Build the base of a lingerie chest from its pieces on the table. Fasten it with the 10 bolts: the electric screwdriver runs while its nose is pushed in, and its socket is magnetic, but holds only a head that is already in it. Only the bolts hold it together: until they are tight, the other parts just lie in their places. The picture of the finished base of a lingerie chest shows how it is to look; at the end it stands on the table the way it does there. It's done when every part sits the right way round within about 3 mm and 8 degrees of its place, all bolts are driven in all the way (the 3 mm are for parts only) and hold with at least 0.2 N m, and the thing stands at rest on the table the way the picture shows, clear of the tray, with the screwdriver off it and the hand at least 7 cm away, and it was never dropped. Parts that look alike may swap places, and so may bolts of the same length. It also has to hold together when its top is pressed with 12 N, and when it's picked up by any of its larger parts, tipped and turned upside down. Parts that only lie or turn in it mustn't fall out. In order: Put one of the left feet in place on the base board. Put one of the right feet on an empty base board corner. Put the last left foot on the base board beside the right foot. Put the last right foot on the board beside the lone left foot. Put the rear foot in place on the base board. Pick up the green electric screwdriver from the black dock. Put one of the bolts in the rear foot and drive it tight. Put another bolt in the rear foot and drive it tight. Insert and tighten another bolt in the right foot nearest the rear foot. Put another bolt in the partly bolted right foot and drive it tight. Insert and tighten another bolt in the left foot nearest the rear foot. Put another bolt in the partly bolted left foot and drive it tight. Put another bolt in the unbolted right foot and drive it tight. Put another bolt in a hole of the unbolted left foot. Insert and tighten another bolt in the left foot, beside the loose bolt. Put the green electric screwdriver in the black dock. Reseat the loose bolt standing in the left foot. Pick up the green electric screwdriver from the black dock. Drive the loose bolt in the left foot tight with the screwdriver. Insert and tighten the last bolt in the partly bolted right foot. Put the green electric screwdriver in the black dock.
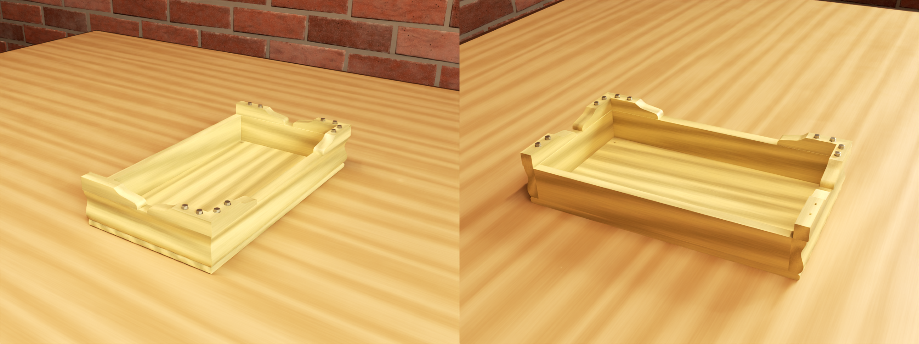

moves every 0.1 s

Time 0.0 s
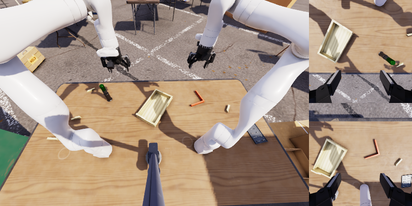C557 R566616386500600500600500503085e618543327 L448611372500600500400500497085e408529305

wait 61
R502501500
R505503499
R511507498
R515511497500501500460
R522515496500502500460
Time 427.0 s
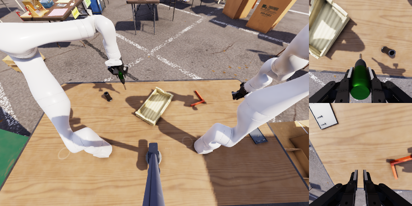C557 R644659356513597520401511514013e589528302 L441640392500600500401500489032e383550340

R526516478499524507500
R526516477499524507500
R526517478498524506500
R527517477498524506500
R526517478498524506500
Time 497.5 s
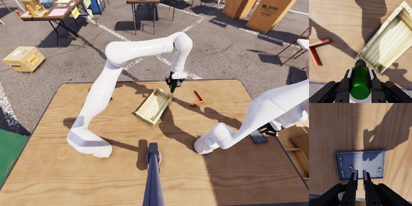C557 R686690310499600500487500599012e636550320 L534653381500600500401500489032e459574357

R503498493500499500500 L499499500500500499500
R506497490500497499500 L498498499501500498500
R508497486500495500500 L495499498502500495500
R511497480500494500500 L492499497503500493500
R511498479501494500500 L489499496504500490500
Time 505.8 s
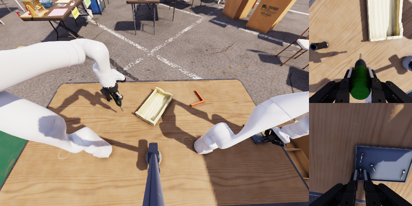C557 R693696296500600500475499597012e646554310 L442639342499600501578501438032e416527275

R499506500
R499506499500501500500
R499504499
R499503500500501500500
R500501504500504500500
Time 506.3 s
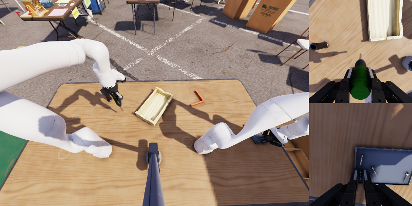C557 R692698296500600500477500597012e648555310 L442639342499600501578501438032e416527275

R500501506500508500500
R500501508500510500500
R500500506499509500500
R500500505500506500500
R500501503500504500500
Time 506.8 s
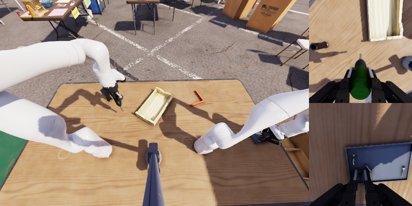C557 R692698299500600500491500600012e647556314 L442639342499600501578501438032e416527275

R500501500500503500500
R500500501
R501499499
R501499498
hold
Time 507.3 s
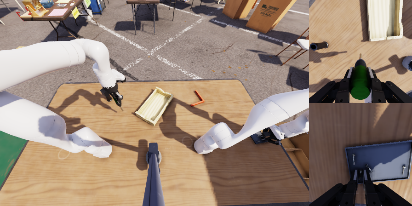C557 R692698299500600500492500600012e647556314 L442639342499600501578501438032e416527275

R500500499
hold
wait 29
R500500500500501500500
R500500500500506500500
R501500501500512500500
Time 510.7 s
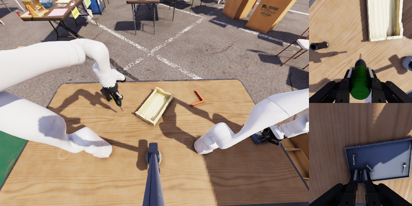C557 R692698299500600500498500600012e647556314 L442639342499600501578501438032e416527275

R501501501500511500500
R500502500
R499503500
hold
R500501500
R500501500500500500494
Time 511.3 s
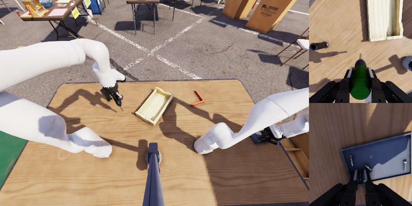C557 R693699299500600500506500600012e647557316 L442639342499600501578501438032e416527275

R500502500500500500494
R500502500500500500494
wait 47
R500501500
R500499500
R500495500
R500493500500496500500
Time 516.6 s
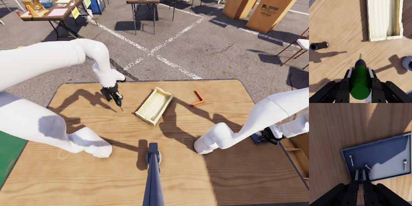C557 R692699299500600500506500600006e647557316 L442639342499600501578501438032e416527275

R500492500500491500500
R500495501500485500500
R501496501500479500500
R500497500500473500500
R499497500500469500500
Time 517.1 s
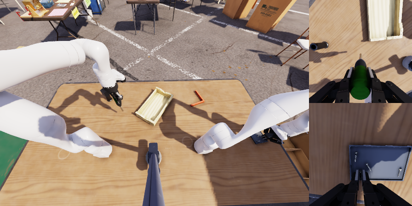C557 R693696299500600500474500597006e646554312 L442639342499600501578501438032e416527275

R500497500500467500500
R500497501500466500500
R501497501500466500500
R501499502500466500500
R501501501500466500500
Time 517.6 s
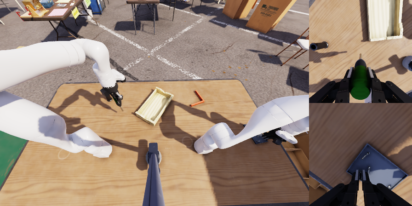C557 R693695300500600500423500563006e646552304 L442639342499600501578501438032e416527276

R500502501500466500500e503500488
R500502501501466500500
R500503501501466500500
R501503499500469500500
R500503501500473501500
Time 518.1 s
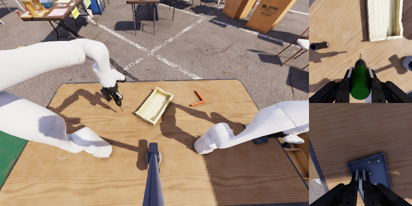C557 R693696300500600500400500507006e647552297 L442639342499600501578501438032e416527275

R500503500500479500500
R500503500500485500500
R500505500500492500500
R500507500500497500500
R500506500
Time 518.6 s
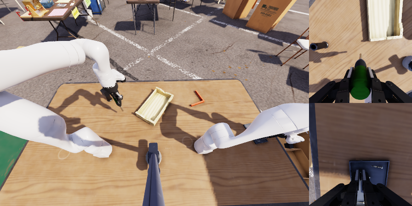C557 R693698300500600500402500483006e649553294 L442639342499600501578501438032e416527275

R500504500500500500506
hold
hold
hold
hold
R500498500
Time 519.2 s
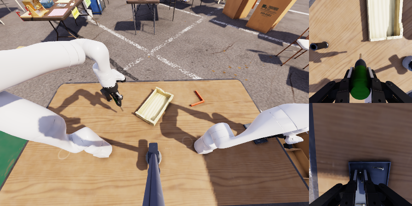C557 R693699300500600500402500483012e650554294 L442639342499600501578501438032e416527275

R500495500
R500493500503500500500
R500494500508500501500
R500495498514500503500
R501496499519500504500
